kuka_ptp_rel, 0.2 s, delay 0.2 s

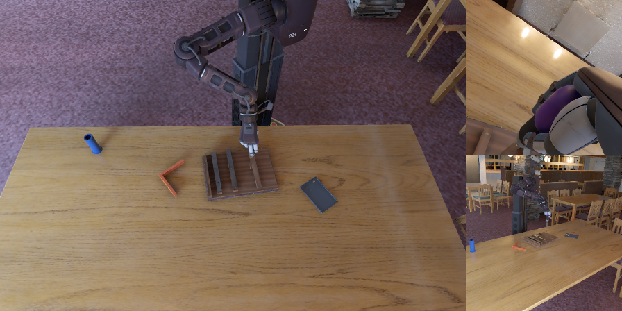R joints -47 82 23 125 32 -59 90, 390 -389 255, 11 12 -99, 79 -61 2, 21, tips 13 21 104, 20 53 104, 5 56 104, -8 36 47, -18 35 43. Torso joints 799. Base. Camera 849 -798 1180, -43 30 -85, 54 84 2

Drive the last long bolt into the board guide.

PTP_REL {A1 -0.52, A2 1.38, A3 1.69, A4 -2.35, A5 5.92, A6 -0.20, A7 -5.76}
GRIP(6.4)
